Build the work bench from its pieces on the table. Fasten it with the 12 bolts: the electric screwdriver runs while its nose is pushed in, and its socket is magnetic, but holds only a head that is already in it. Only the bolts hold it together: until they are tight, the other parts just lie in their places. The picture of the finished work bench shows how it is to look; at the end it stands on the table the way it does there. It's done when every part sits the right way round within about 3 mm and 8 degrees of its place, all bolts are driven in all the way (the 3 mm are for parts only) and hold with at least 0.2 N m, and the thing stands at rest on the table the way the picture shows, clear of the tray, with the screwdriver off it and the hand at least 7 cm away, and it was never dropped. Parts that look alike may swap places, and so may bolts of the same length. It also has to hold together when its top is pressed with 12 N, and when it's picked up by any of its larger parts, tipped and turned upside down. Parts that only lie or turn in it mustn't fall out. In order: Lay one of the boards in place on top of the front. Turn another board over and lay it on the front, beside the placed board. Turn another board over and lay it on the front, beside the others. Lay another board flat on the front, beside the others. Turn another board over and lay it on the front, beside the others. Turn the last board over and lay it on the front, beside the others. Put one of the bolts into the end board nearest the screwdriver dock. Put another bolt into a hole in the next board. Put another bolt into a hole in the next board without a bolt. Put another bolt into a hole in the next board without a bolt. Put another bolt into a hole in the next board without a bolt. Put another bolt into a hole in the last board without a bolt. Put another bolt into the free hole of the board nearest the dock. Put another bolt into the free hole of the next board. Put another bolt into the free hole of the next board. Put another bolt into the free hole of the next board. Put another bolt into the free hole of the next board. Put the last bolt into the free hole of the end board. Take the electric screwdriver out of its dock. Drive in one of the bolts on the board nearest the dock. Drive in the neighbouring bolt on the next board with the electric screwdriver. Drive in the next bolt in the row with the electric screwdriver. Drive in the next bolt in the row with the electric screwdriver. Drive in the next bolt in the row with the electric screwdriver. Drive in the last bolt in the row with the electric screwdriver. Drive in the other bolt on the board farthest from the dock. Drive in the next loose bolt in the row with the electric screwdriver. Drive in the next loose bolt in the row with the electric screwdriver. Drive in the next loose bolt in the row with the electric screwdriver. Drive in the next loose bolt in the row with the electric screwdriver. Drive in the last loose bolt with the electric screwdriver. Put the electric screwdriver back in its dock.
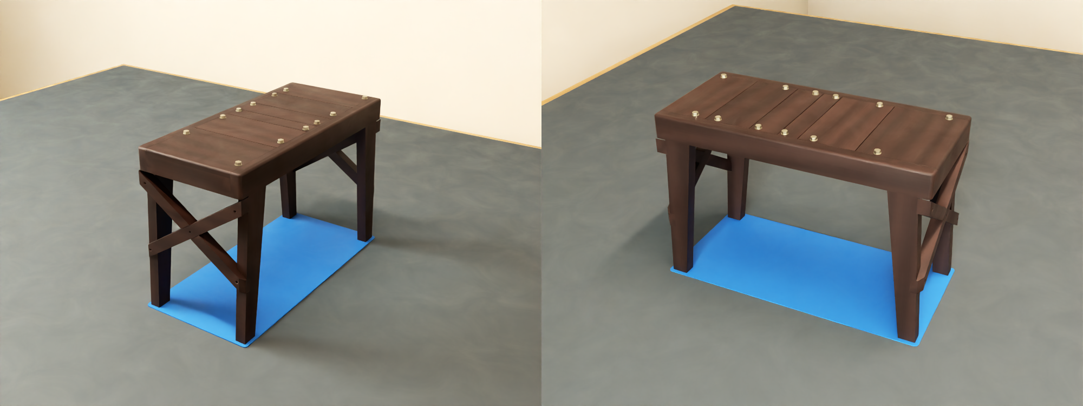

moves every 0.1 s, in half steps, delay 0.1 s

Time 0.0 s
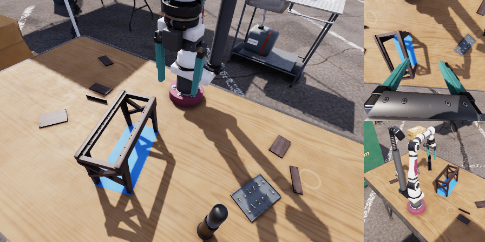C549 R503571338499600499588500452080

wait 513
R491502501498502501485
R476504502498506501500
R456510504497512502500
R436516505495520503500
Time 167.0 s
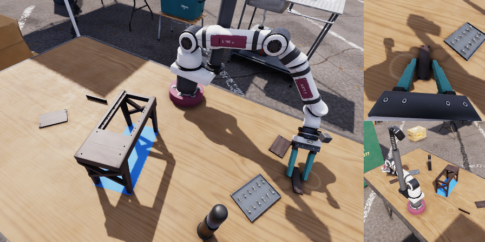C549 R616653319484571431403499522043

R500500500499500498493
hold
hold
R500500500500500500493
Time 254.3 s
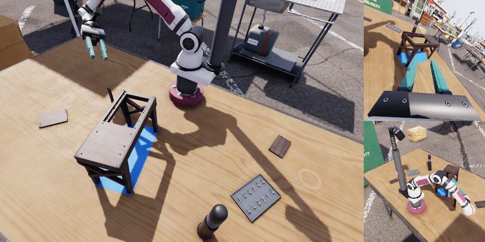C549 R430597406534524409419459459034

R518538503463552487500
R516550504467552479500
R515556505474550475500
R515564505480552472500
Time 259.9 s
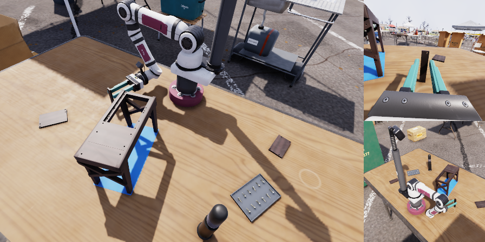C549 R432637400432502427427499568027

hold
R500500500500500500493
hold
hold
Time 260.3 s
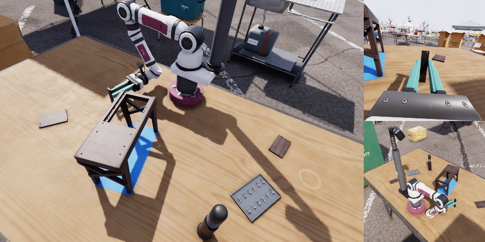C549 R432637400432502427427499568019

hold
R500500500500500500493
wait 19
R500498500
R500492500
R499486498503496505500
R499478491506488515500
R500472484510480526500
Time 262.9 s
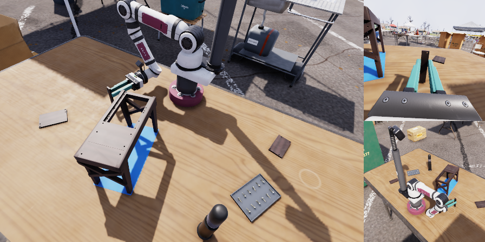C549 R432635400434501425425496566019

R500474477516474537500
R501476474520468544500
R503476473521464548500
R505476472523462552500
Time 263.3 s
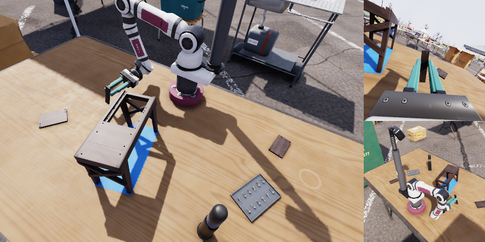C549 R433629394452495412419465546019

R505476472523462552500
R505476472521464553500
R507474473519464554500
R507472473521462553500
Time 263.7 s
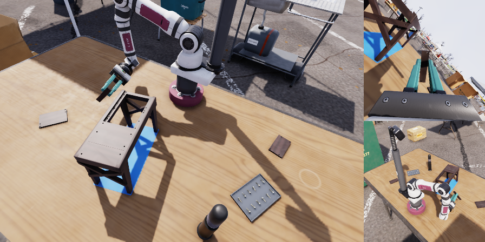C549 R434623387485499401435425511019

R506474474519464549500
R504476475516464548500
R506476474514462549500
R507476473515462551500
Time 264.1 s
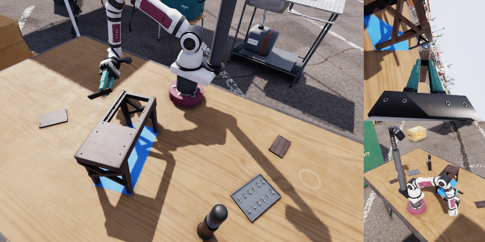C549 R435618382509510401463408487019

R507476473514462552500
R509478472514460552500
R508476470514458552500
R511476471511458551500
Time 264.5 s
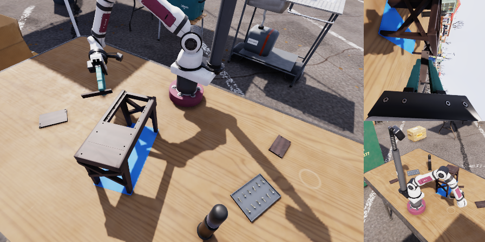C549 R437613375533533411514405471019

R512476472510456550500
R512476472509456548500
R512478472508458546500
R512480472507458544500
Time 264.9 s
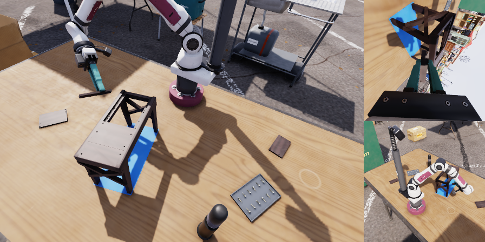C549 R439608370543551426552419474019

R513480470505454545500
R513478467505452545500
R512476468505452545500
R513476470504450544500
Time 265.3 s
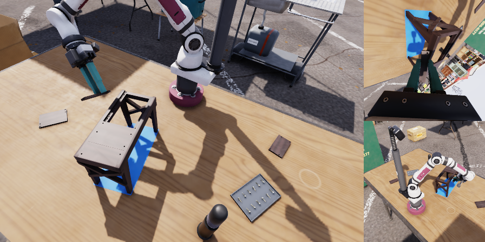C549 R442603363545570445582444495019

R517480469504448544500
R517482469503450542500
R518484471501450538500
R518484471502450536500
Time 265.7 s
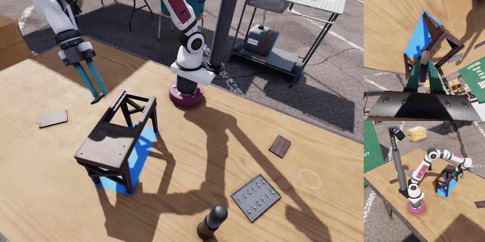C549 R445599357537586464592473529019

R520486470504448535500
R522490469504446535500
R522494469504444535500
R523496468506442534500
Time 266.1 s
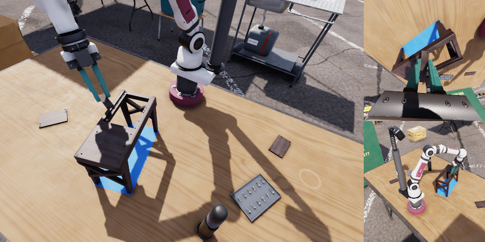C549 R450596349521596482573497568019

R524504470508440530500
R523512471509442527500
R520522475508448523500
R519528480509458516500
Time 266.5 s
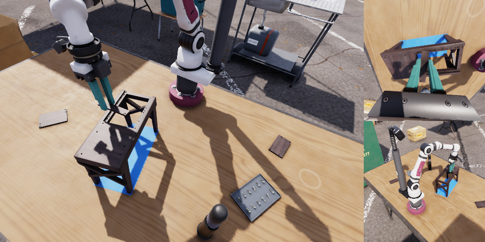C549 R455599342505600495537503593019

R514530488506472510500
R508528493503484505500
R502518496
R502510499500498500500
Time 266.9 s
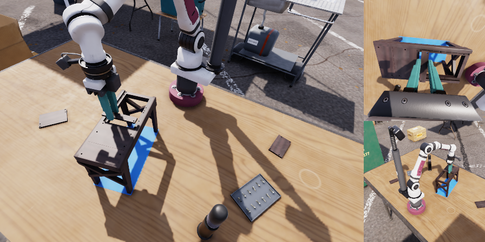C549 R457604341501600499523501597019

hold
R500500500
hold
R500500500501500502500
hold
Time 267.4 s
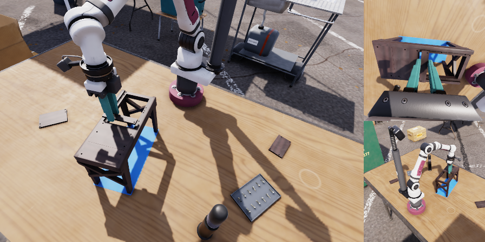C549 R457605340500600499522501597019

hold
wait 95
R500502500501500502500
R499504498500500504500
R499508498500500504500
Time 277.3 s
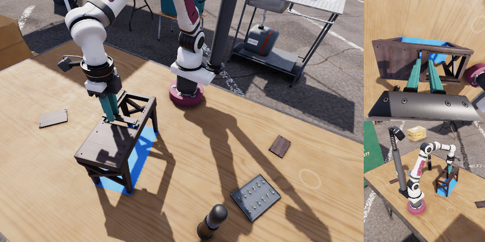C549 R457605340500600499522501597019

R499508498502500503500
R500508500
R502506499
R504504500
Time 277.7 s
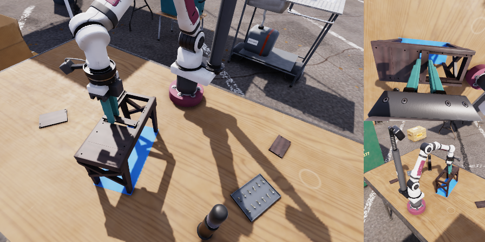C549 R457607340497600500522500597019

R504502500497500499500
R502502499
R502502499498500497500
R502502499497500495500
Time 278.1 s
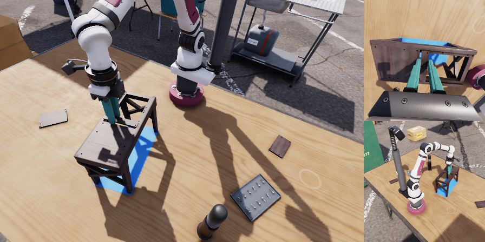C549 R457607340497600499522502597019

R502502499497500495500
R501502497
R501500497497500499500
R501500497496500500500
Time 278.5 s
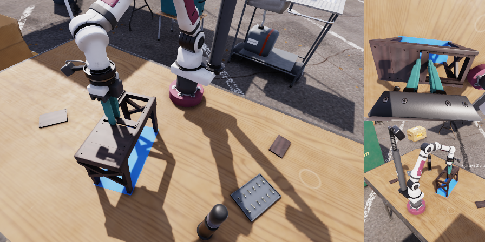C549 R457608340500600498522502597019

R501500497496500500500
R500500500496500500500
R500500500496500500500
hold
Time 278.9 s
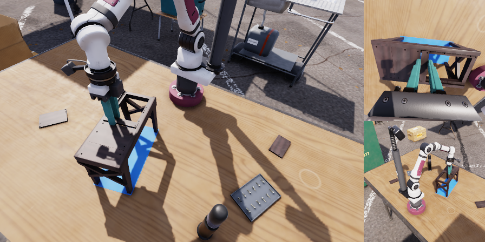C549 R457608340499600494522506597019

hold
R500500500
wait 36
R499500498
hold
R499500498
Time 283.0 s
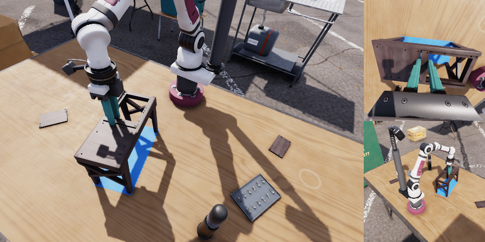C549 R457608339499600494522506597019

R499500498
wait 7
R500500500500500500514
R500500500500500500506
hold
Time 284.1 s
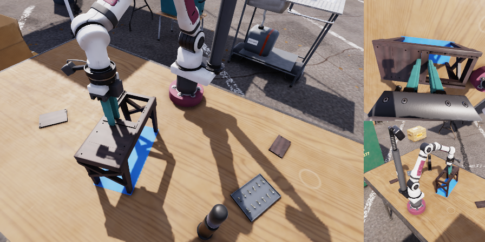C549 R457608339499600493522507597019

hold
hold
hold
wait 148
R500494500
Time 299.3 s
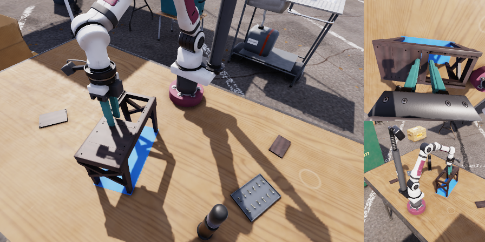C549 R457608339499600493522507597025

R501488497500502500540
R508476491496506498540
R522466483495514496540
R544466468493524492500
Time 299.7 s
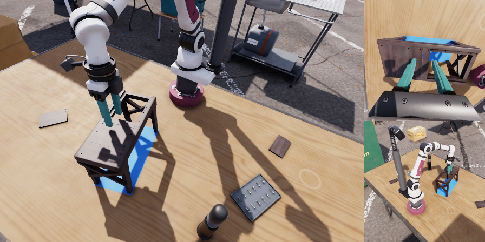C549 R458604338500600492526508596051

R566472455491534489500
R582484451493538483500
R588498452498538480500
R593508453501536478500
